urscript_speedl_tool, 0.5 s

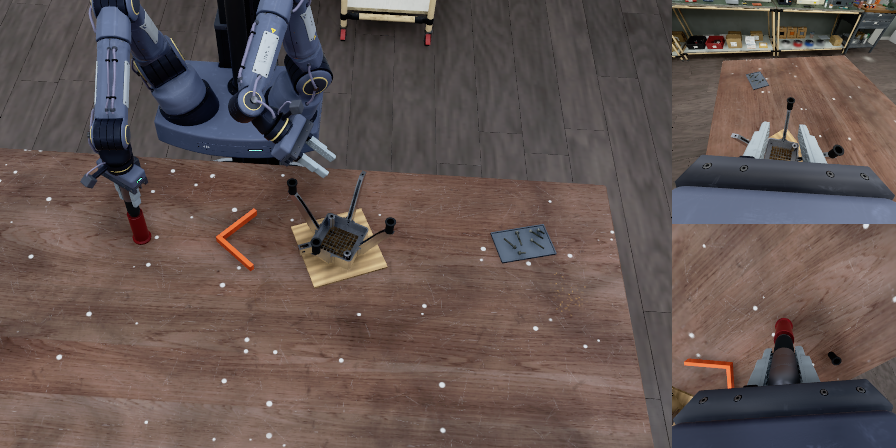R -467 1495 1163, 0 100 0, -83 0 55, 31. L 6 1351 1156, 78 56 -27, -32 0 -95, 40. Base. Camera 1661, 2 81 59, 100 -2 0

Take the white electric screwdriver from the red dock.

speedl(in_tool([0.000, 0.001, -0.019, 0.00, 0.00, 0.00]), a=5) # right
rq_move(255) # right
speedl(in_tool([0.016, 0.001, -0.009, 0.00, 0.00, 0.00]), a=5) # left
rq_move(161) # left
set_base([0.000, 0.000, 0.000])
